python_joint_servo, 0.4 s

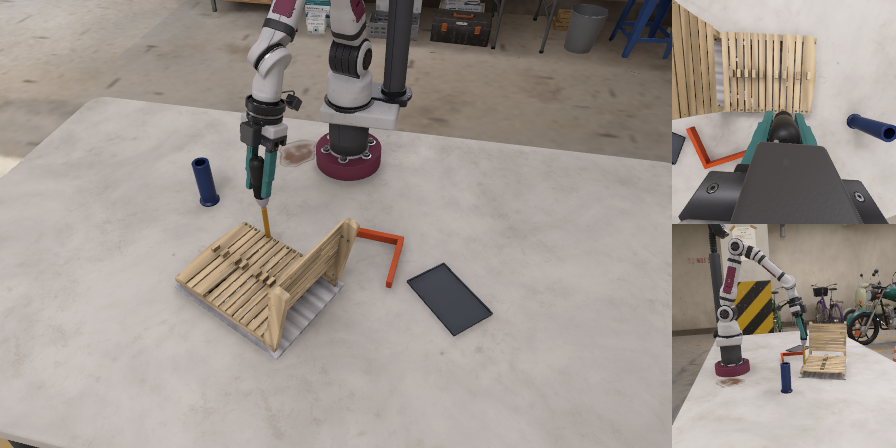R joints 15 9 124 -16 37 8, 348 -107 179, 23 -12 -97, -46 -89 1, 31. Camera 993 191 765, -69 -16 -70, -22 98 -1
arm.servo_j([0.261, 0.154, 2.163, -0.276, 0.654, 0.134])
arm.gripper.move(0.031)

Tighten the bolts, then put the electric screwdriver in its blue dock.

arm.servo_j([0.269, 0.190, 2.097, -0.277, 0.716, 0.093])
arm.gripper.move(0.000)
